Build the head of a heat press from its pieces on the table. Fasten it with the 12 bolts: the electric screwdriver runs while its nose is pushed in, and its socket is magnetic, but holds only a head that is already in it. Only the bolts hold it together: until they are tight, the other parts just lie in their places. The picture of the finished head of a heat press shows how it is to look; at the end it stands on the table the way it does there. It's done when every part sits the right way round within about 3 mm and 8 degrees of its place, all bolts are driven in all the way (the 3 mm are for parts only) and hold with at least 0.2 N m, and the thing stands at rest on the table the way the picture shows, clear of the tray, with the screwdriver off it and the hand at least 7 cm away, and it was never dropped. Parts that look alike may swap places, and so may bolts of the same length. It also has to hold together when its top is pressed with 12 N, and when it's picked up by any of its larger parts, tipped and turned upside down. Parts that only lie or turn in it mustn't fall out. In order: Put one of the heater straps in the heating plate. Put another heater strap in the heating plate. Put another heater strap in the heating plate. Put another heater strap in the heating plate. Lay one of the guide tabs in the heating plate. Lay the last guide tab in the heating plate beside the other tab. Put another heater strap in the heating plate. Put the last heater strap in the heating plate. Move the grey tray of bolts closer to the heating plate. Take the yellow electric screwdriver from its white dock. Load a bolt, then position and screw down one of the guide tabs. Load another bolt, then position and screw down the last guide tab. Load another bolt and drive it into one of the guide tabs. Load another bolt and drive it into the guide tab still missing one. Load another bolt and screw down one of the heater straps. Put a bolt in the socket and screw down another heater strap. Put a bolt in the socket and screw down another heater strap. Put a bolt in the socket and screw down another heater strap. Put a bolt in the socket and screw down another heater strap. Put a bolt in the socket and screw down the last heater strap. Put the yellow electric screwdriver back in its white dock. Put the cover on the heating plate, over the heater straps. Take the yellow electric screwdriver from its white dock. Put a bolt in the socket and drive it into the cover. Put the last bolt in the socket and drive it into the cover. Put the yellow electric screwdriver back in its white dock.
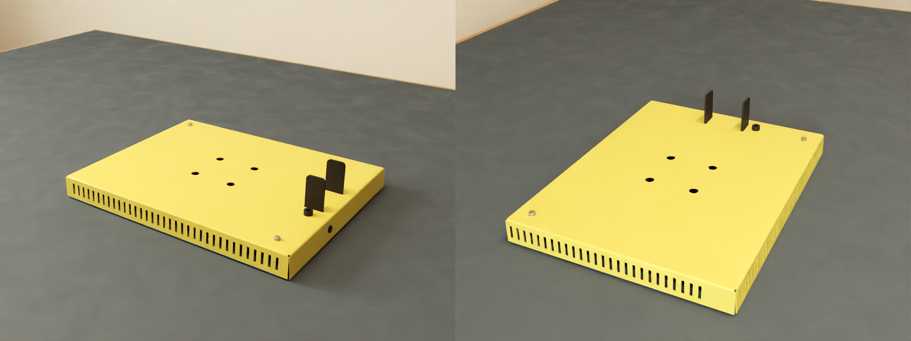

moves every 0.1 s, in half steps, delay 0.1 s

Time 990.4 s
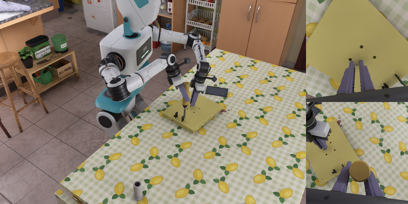C537 R541729555539592506513500401031e460674499 L556776602483598499507501400013e562703678

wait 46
L500504500
L502508501
L501512503
L501514503
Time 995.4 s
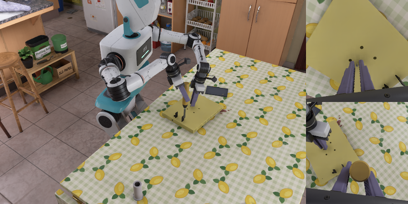C537 R541729555539592506513500401031e460674499 L556777602483598499507501400013e562704678

L499514502
L498512499
L499508497
hold
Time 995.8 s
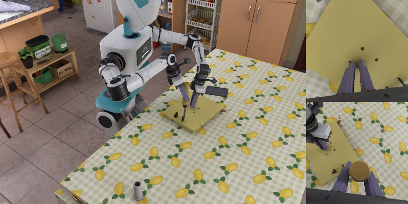C537 R541729555539592506513500401031e460674499 L556780603483598499507501400013e561705678

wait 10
L500500500500500500487
hold
hold
hold
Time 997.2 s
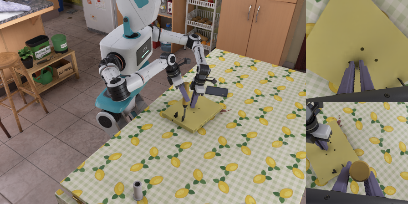C537 R541729555539592506513500401031e460674499 L556780603483598499507501400011e561705678

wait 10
L500498500
L500494500
L501490498
L501486498e502486501
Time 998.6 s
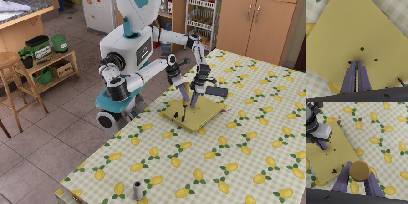C537 R541729555539592506513500401031e460674499 L556779602483598499507501400006e561705678

L498482499
L497480501
L500482500
L500490500
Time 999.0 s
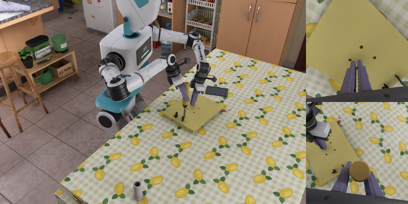C537 R541729555539592506513500401031e460673499 L556776602483598499507501400006e562703678

hold
hold
hold
hold
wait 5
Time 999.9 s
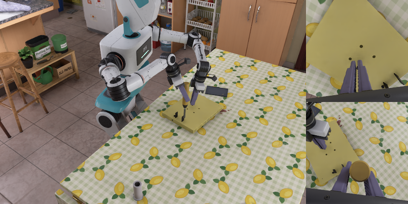C537 R541729555539592506513500401031e460673499 L556774602483598499507501400006e562702678

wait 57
L502494501
L505480504499500497500
L513472515500500491500
L531480534502500481500
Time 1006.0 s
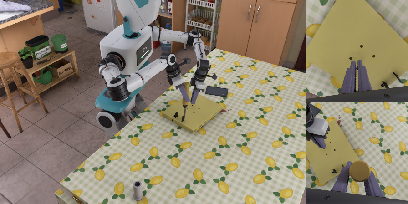C537 R541729555539592506513500401031e460673499 L557772603484599499507500400006e562701678

L547494552504500471500
L560506566504500462500
L569508572504500456500e497480560
L573508576504500456500
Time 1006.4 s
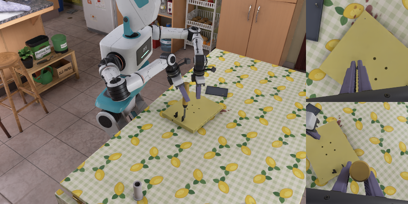C537 R541729555539592506513500401031e460673499 L568771615509600501507500400006e562697688

L573508578504500456500
L571508577505500454500
L569510577505500454500e485500553
L566510573505500454500
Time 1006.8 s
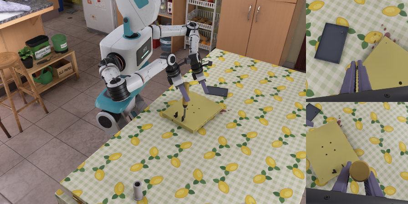C537 R541728555540592506513500401031e460674499 L584773632542591503507500400006e560696702

L567506571504500456500
L567502571504498456500
L562504567503498458500e481516538
L551518553503500464500
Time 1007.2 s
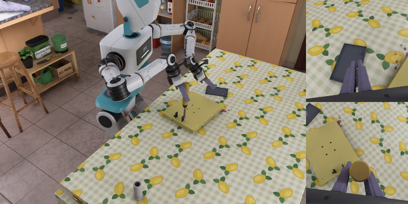C537 R541729555539592506513500401031e460673499 L598774647569572505508500400006e556698713

L536532538502500475500
L517538521501500487500
L504530506
L499516502
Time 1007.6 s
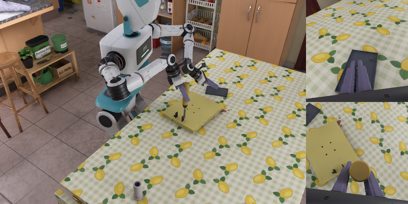C537 R541729555539592506513500401031e460673499 L605781654579561506508500400006e554703716

hold
hold
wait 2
L500500500501500498500
hold
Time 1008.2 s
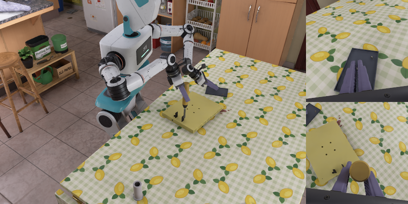C537 R541729555539592506513500401031e460673499 L605782654579561506508500400006e554704716

hold
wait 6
L500502500
L498506499
L499510497
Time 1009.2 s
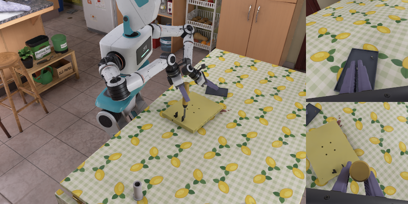C537 R541729555539592506513500401031e460673499 L605782654580560506508500400006e554705716

L498510499
L498506499
L498504499
L498502499500500500515
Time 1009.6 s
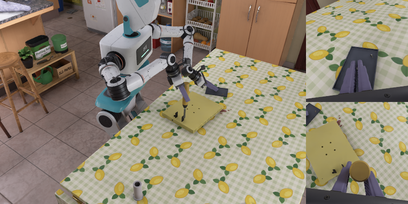C537 R541729555539592506513500401031e460673499 L604784654580560506508500400006e554706715

L498500499500500500506
hold
L500500500
hold
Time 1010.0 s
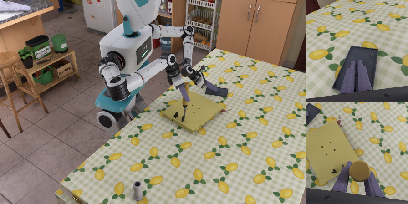C537 R541729555539592506513500401031e460673499 L604784654580560506508500400010e554706715

hold
hold
hold
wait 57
L500494500499500502500
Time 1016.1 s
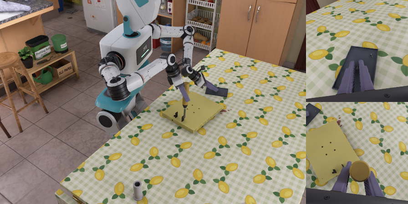C537 R541729555539592506513500401031e460673499 L604784654580560506508500400012e554706715

L500478500500500504500
L503468499499500513503
L504474500498500530500
L506484501497500547497
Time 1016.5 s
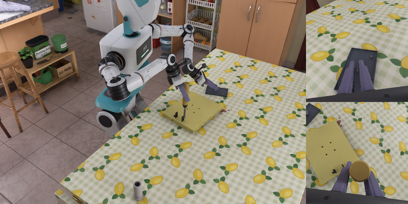C537 R541729555539592506513500401031e460673499 L604780654577564506508500400012e554703717

L506488501496500559500e495464515
L505490498494500563500
L502502496493502556500
L502516496495502541500
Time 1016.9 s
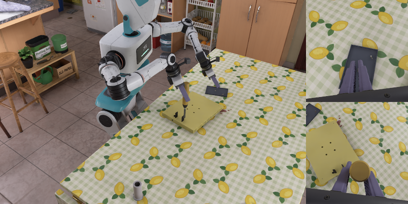C537 R541728555540592505513500401031e460672499 L606777654545589505508501400008e553695719

L500530500498500523500
L499536502500500511500
L498524504
hold
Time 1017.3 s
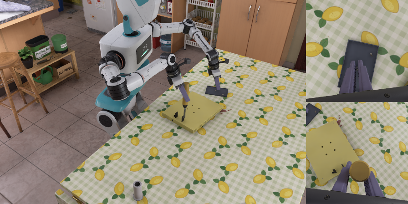C537 R541729555539592506513500401031e460672499 L606783654525597502507501400008e555696716

hold
hold
hold
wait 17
L498502499500506500500
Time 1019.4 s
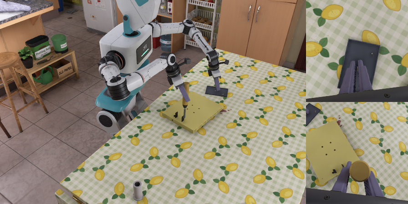C537 R541729555539592506513500401031e460672499 L606784654525597502507501400008e555697716

L497508497500520500500
L498512499500524500500
L500512500500514500500
L500510500
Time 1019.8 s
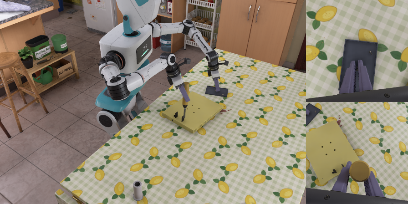C537 R541729555539592506513500401031e460672499 L606785654525597500496501400008e554697717

hold
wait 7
L500502500500500500492
hold
hold
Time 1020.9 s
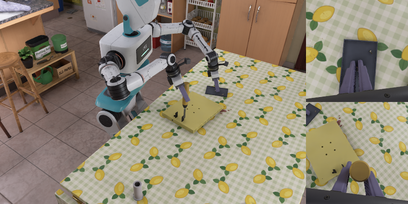C537 R541729555540592506513500401031e460672499 L606786654526597499494501400008e554698717

hold
hold
L500498500
L500492500
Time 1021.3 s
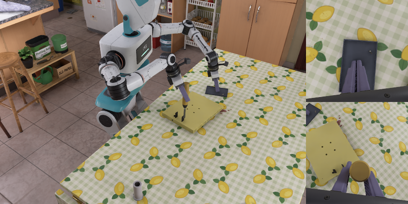C537 R541729555539592506513500401031e460672499 L606786654526597499494501400002e554698717

L500486500
L500484500
L500488500
hold
